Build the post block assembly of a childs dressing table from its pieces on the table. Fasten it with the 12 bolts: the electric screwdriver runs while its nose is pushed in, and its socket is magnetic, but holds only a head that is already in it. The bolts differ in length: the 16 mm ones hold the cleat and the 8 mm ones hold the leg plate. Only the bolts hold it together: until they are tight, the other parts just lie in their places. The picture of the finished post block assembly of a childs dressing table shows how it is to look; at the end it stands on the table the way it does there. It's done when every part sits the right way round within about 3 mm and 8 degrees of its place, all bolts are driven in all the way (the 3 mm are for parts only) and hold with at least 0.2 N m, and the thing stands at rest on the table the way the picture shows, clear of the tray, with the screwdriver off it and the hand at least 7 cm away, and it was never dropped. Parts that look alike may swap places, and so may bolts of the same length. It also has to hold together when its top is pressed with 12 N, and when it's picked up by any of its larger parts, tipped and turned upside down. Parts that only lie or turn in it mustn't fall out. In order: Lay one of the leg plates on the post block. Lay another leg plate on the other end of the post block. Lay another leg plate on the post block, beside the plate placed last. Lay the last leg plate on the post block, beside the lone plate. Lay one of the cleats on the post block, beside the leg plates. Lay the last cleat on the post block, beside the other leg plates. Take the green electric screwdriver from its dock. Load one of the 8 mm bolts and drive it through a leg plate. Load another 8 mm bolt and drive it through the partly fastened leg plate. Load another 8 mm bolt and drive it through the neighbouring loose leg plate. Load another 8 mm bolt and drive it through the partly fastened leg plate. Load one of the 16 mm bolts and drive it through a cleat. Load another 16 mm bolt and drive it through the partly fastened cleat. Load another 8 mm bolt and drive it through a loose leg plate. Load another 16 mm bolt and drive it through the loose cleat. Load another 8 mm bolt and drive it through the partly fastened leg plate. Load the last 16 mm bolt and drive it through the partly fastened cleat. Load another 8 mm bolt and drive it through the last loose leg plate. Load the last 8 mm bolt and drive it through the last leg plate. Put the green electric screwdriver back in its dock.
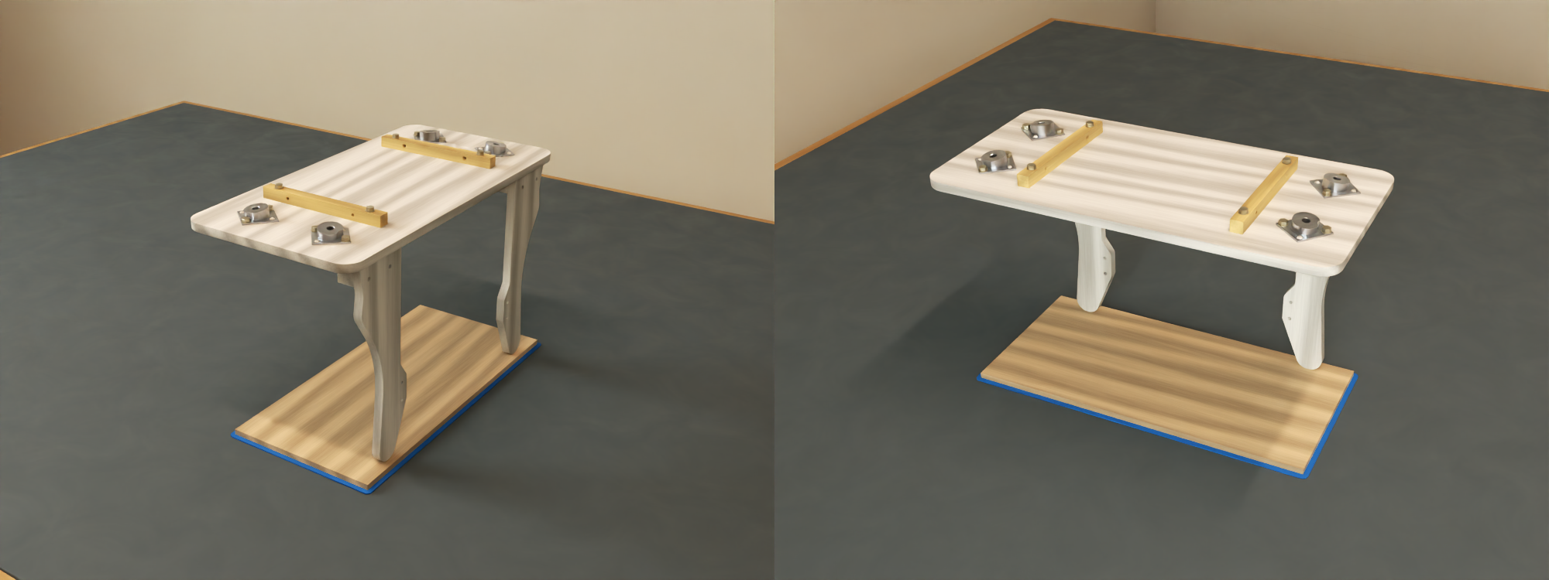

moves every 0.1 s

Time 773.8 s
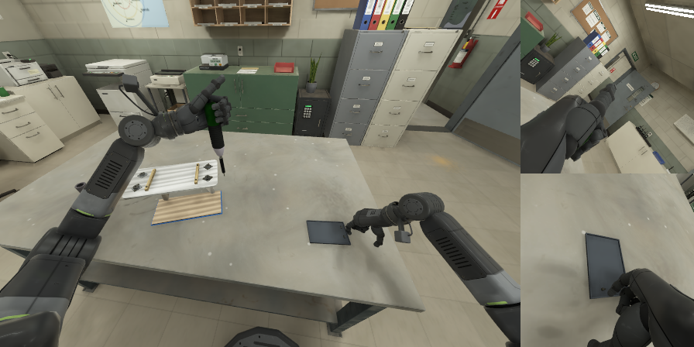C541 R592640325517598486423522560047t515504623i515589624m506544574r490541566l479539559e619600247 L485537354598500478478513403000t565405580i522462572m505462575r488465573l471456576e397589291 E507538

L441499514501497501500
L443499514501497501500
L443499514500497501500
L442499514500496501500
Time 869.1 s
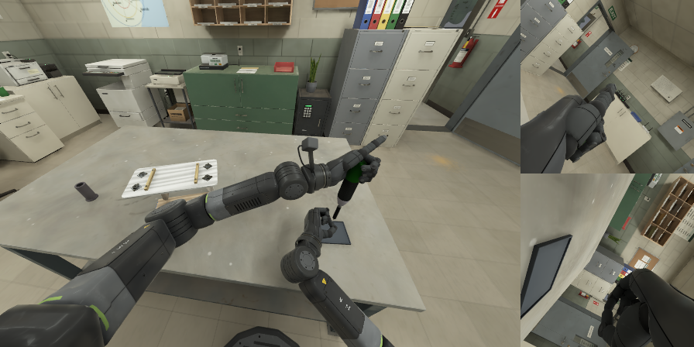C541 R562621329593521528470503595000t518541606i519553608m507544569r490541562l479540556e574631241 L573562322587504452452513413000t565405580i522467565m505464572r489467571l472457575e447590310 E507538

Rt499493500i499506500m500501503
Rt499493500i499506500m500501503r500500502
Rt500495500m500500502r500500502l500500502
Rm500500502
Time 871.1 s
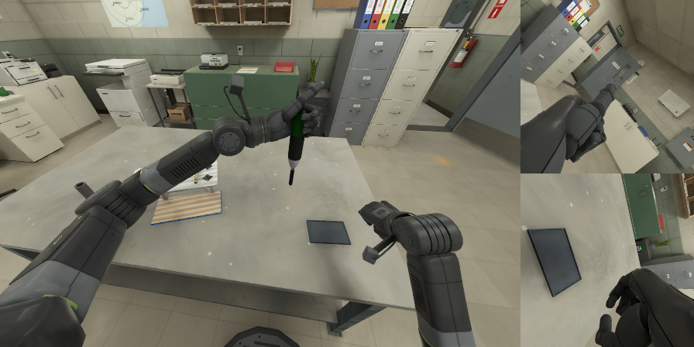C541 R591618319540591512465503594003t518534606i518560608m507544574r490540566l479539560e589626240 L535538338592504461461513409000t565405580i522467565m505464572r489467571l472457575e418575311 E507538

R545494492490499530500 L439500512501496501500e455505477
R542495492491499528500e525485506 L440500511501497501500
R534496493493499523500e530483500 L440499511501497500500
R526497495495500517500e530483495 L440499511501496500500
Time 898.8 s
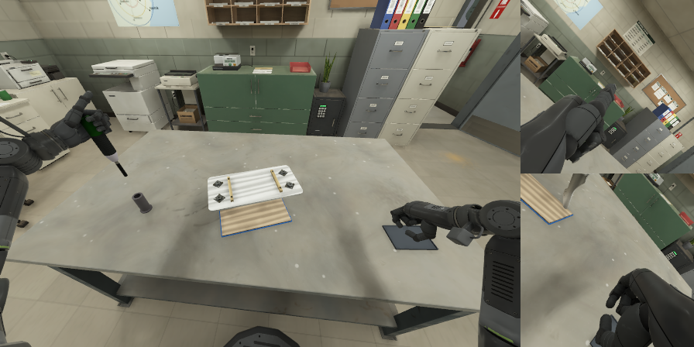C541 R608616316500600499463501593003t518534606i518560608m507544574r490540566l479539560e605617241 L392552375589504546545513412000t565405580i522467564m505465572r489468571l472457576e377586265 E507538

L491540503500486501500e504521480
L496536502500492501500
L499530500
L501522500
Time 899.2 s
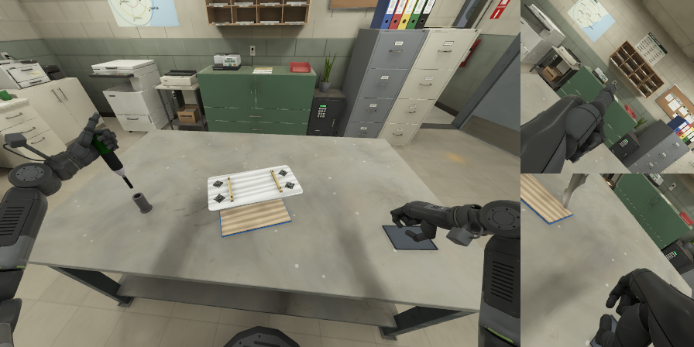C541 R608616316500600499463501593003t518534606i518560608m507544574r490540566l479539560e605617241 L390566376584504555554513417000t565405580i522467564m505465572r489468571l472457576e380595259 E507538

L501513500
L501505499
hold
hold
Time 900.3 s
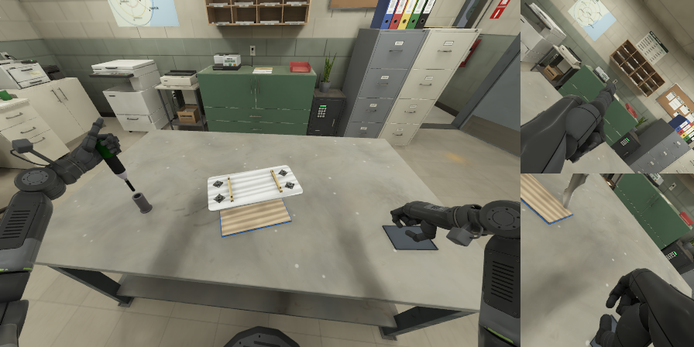C541 R608616316500600499463501593003t518534606i518560608m507544574r490540566l479539560e604617241 L390569376584504555554513417000t565405580i522467564m505465572r489468571l472457576e381597259 E507538

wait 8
L501498499
L501500499
L501503499
L501508499
L501512499
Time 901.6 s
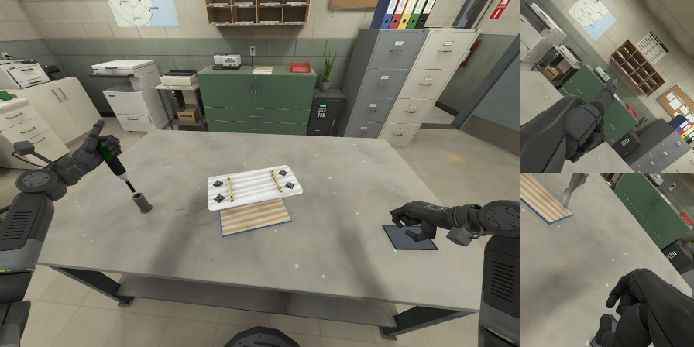C541 R608616316500600499463501593003t518534606i518560608m507544574r490540566l479539560e604617241 L390571376584504555554513417000t565405580i522467564m505465572r489468571l472457576e382598259 E507538

L502516500
L502520500
L502524500e509512500
L501527500
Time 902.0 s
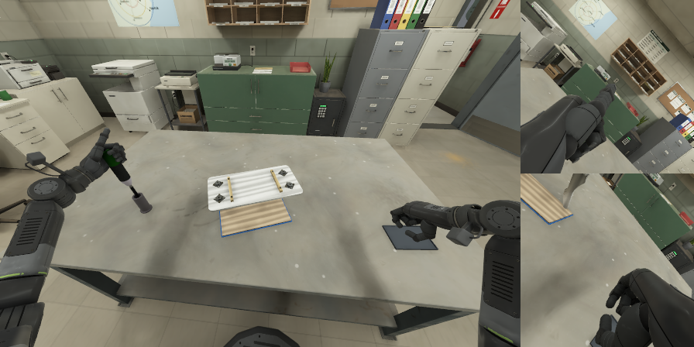C541 R608616316500600499463501593003t518534606i518560608m507544574r490540566l479539560e604617241 L390578376584504555554513417000t565405580i522467564m505465572r489468571l472457576e385603259 E507538

L501527499
L501526499
L501520499
L501514499
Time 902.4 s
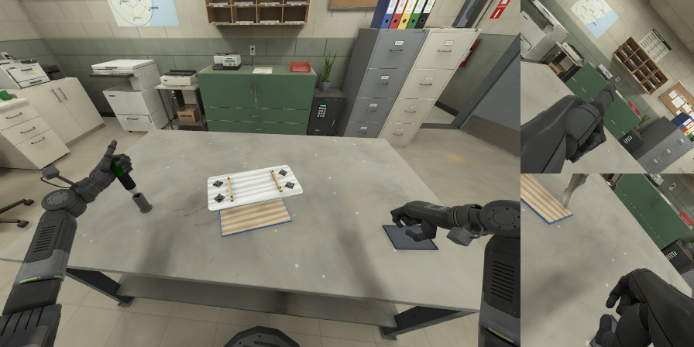C541 R608616316500600499463501593003t518534606i518560608m507544574r490540566l479539560e604617241 L390590376584504555554513417000t565405580i522467564m505465572r489468571l472457576e390608260 E507538

L502506499
hold
hold
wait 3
L500500500
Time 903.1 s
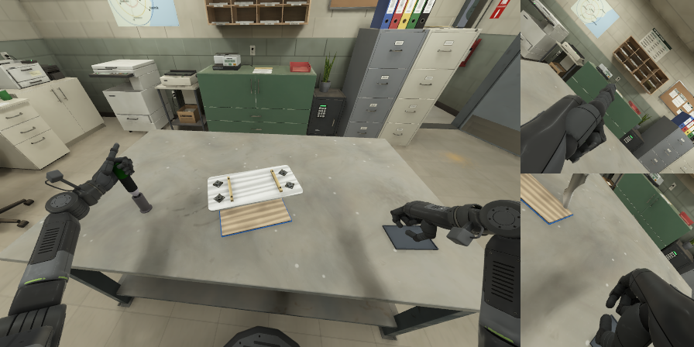C541 R608616316500600499463501593003t518534606i518560608m507544574r490540566l479539560e604617241 L390592376584504555554513417000t565405580i522467564m505465572r489468571l472457576e391609260 E507538

L500502500
L501504499
L501504499
L501504499
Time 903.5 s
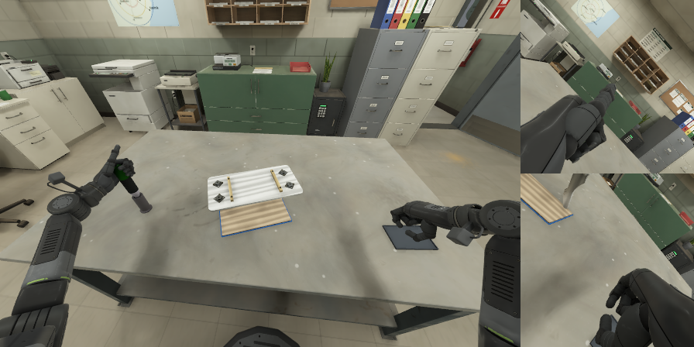C541 R608616316500600499463501593003t518534606i518560608m507544574r490540566l479539560e604617241 L390594376584504555554513417000t565405580i522467564m505465572r489468571l472457576e392610260 E507538

L501504499
L501504499
L501504500
L501504500e500500500
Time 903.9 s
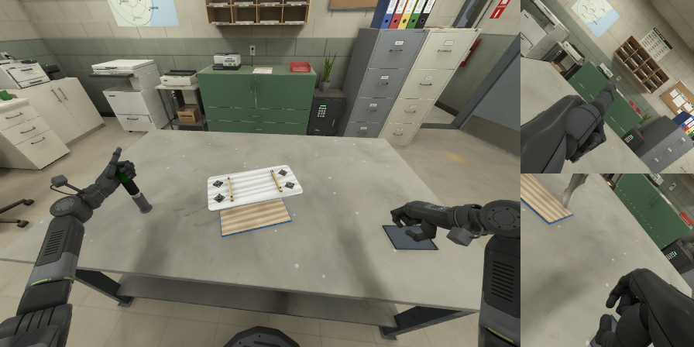C541 R608616316500600499463501593003t518534606i518560608m507544574r490540566l479539560e604617241 L390596376584504555554513417000t565405580i522467564m505465572r489468571l472457576e393611260 E507538

L501503499
L501498499
hold
hold
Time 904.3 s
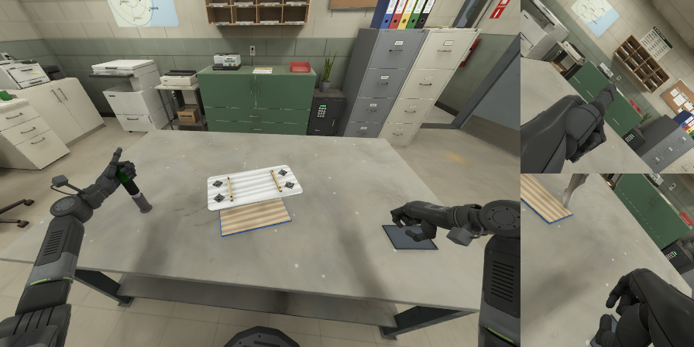C541 R608616316500600499463501593003t518534606i518560608m507544574r490540566l479539560e604617241 L390597376584505555554513417000t565405580i522467564m505465572r489468571l472457576e392610260 E507538

hold
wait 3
L501498500500500500500i499500501m500499495
Lt501501501i498493531m500498514r500499502l500500499
L501499500500500500500t503504503i501451556m500469549r500487531l500495511
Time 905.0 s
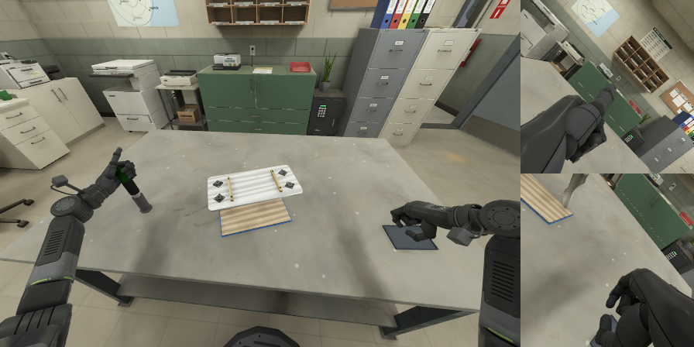C541 R608616316500600499463501593003t518534606i518560608m507544574r490540566l479539560e604617241 L390596376584504555554513417000t565405580i521468573m505465574r489468572l472457576e393610260 E507538

Lt502505505i511396531m500411549r496439550l496470527
L500499499t504506504i513402500m501383506r489396523l486435518
Li509444478r489407493l481428492
Lt502502501i503485486r493451477l484452478
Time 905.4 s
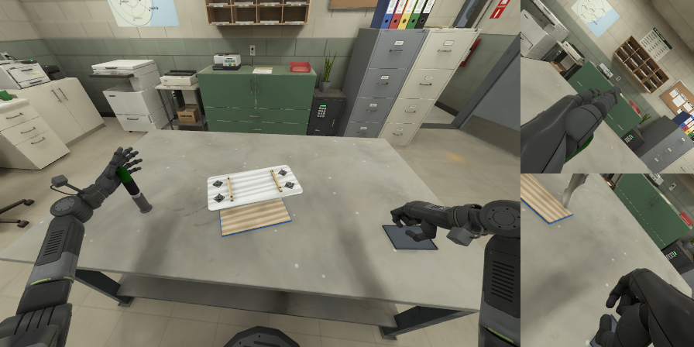C541 R608616316500600499463501593003t518534606i518560608m507544574r490540566l479539560e604617241 L390596376584504555554513417039t569411585i533362603m506351608r480370611l459394599e392610260 E507538

Li501495493m500492490r498487488l493485487
L501499500t499501501r499495493l497496495
Lt499501501i501495494
L498499499
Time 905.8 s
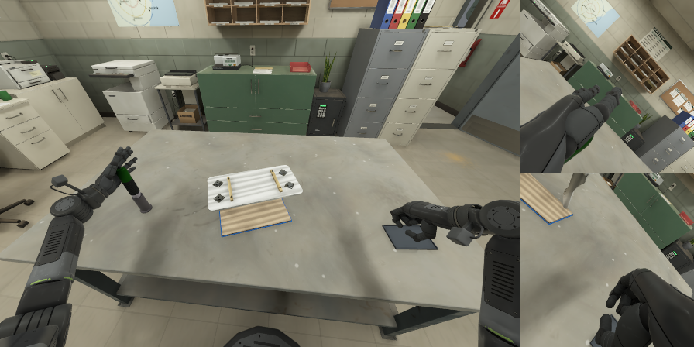C541 R608616316500600499463501593003t518534606i518560608m507544574r490540566l479539560e604617241 L390596376584504555554513417046t568412586i533359599m506344598r478358600l451377583e392610260 E507538

L494499499i501496495r499496495
L488498498i501497496r499496495
L483497498r500496495
L478496498r500497496
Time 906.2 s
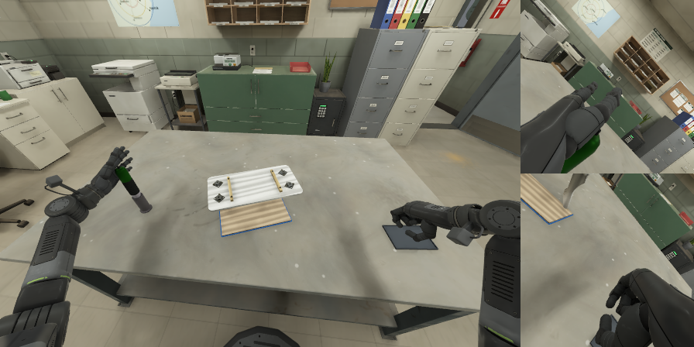C541 R608616316500600499463501593003t518534606i518560608m507544574r490540566l479539560e604617241 L387596376584504555554513417049t568413586i534354594m506343598r477355597l450376582e392609261 E507538

L474494498
L470490497
L467486497
L466483497
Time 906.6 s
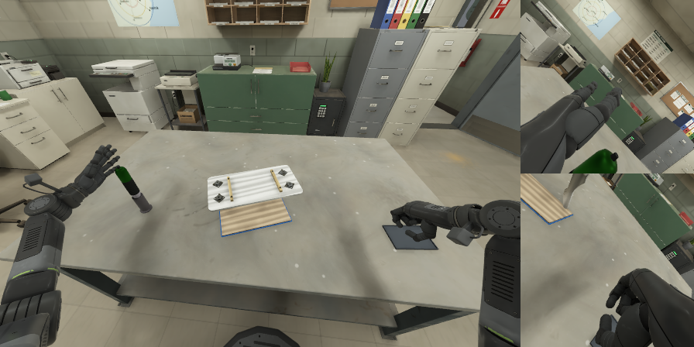C541 R608616316500600499463500593003t518534606i518560608m507544574r490540566l479539560e604617241 L374593375584504554554513417049t568413586i535354593m506343598r477353595l450376582e388604265 E507538

L467483497
L475487497
L483490498
L492494499
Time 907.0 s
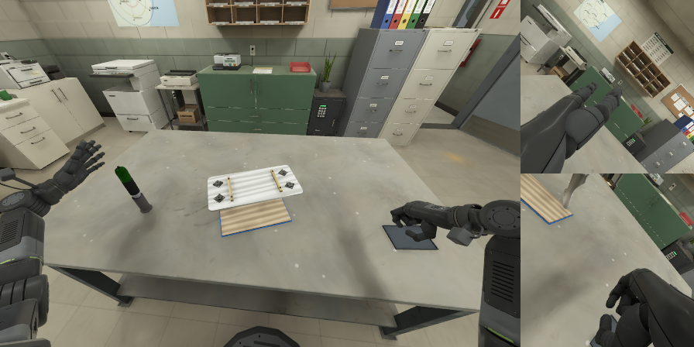C541 R608616316500600499463501593003t518534606i518560608m507544574r490540566l479539560e604617241 L364588374584504554554513417049t568413586i535354593m506343598r477353595l450376582e385596269 E507538

hold
hold
hold
hold
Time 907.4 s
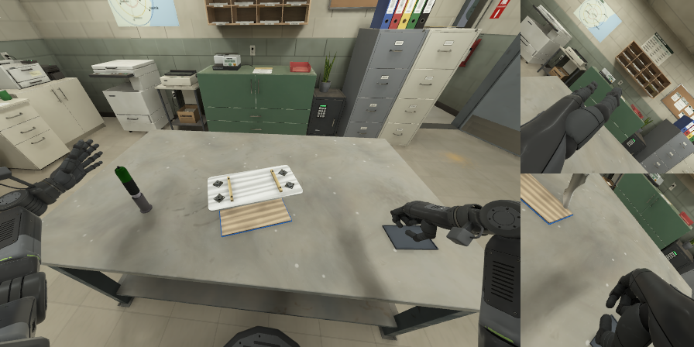C541 R608616316500600499463501593003t518534606i518560608m507544574r490540566l479539560e604617241 L363587374584504555554513417049t568413586i535354593m506343598r477353595l450376582e384596270 E507538

hold
hold
hold
hold
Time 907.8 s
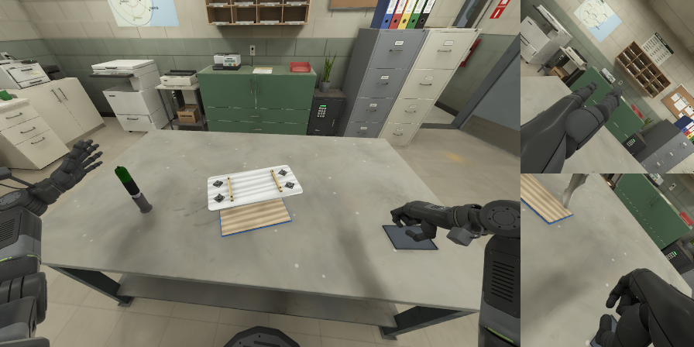C541 R608616316500600499463501593003t518534606i518560608m507544574r490540566l479539560e604617241 L363588374584504555554513417049t568413586i535354593m506343598r477353595l450376582e384596270 E507538

done
